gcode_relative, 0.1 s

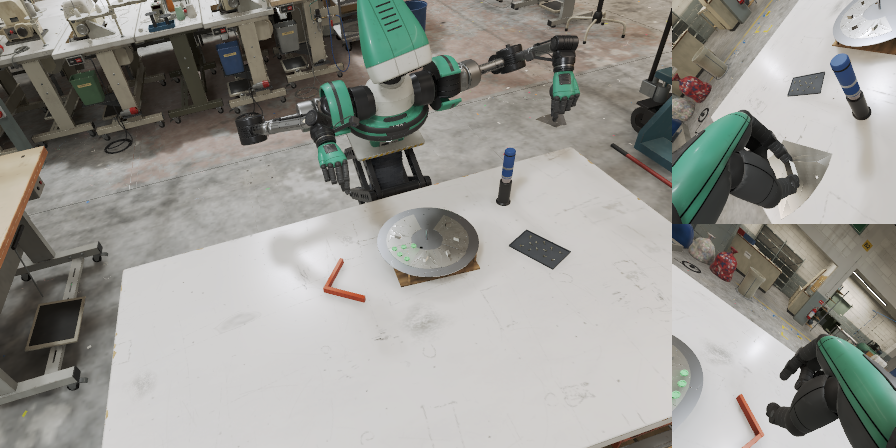R 528 -300 272, 42 0 -91, 91 0 42, 18, tips 15 24 124, 15 70 125, 6 43 74, -10 40 66, -21 39 60. L 414 446 249, 1 0 -100, -91 41 0, 7, tips 14 -29 124, 16 -57 126, 7 -45 63, -10 -43 56, -22 -42 51. Base. Camera 1569 -506 1064, -75 12 -66, 26 96 -13

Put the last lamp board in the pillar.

T1 G91 G1 X0.0 Y0.0 Z0.0 A0.0 B0.0 C0.0 S17.6
T2 G91 G1 X4.4 Y-22.1 Z1.5 A0.1 B-0.1 C-1.0 S0.0
